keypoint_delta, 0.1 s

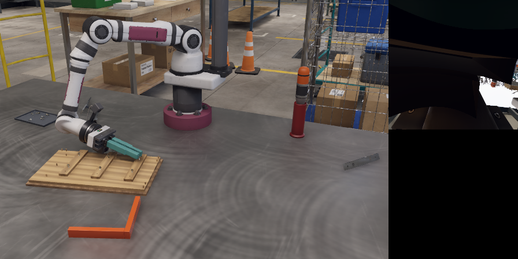R -165 518 988, 88 23 -42, 41 6 91, 6. Camera 1318, 0 41 91, 100 1 0

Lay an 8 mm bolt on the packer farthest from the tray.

R500499500494499486506501514
